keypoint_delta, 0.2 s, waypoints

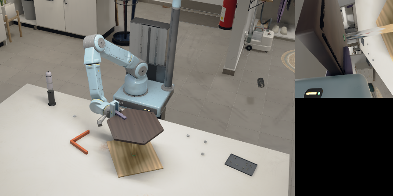R -58 1073 1391, 75 0 -67, 0 100 1, 12. Base. Camera 1266, 3 56 83, 100 -6 0

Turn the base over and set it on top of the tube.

R501503500500510501501486500
